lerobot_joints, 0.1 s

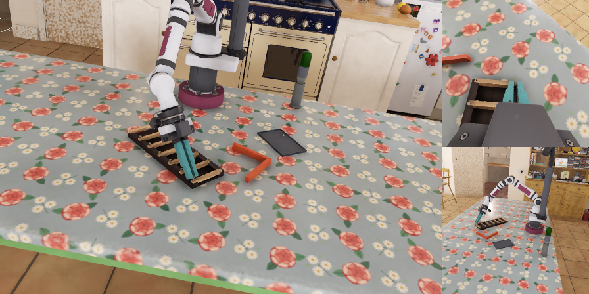R joints 5 55 87 51 40 -116, 542 70 39, 35 46 -82, 77 -64 -3, 6. Camera 1395 191 644, -86 -6 -51, -13 98 12
{"j1.pos": 5.3, "j2.pos": 54.9, "j3.pos": 86.7, "j4.pos": 50.9, "j5.pos": 39.8, "j6.pos": -116.0, "grip.pos": 8}

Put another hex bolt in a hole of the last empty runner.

{"j1.pos": 5.4, "j2.pos": 54.6, "j3.pos": 86.9, "j4.pos": 50.7, "j5.pos": 39.8, "j6.pos": -115.8, "grip.pos": 7}
